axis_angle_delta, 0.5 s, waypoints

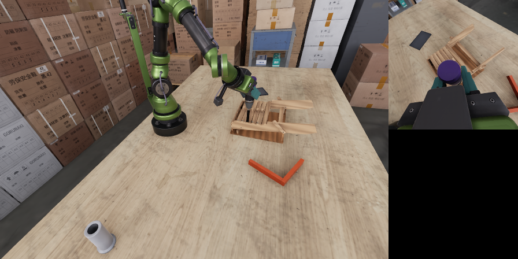R 280 -235 193, 72 19 -66, 26 -97 0, 38. Camera -134 -724 504, 27 76 -60, 91 -40 -10

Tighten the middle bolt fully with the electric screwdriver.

position: 0.3 -0.2 0.0; rotation: 0.33 0.91 -0.24 1.8; gripper: 0.0
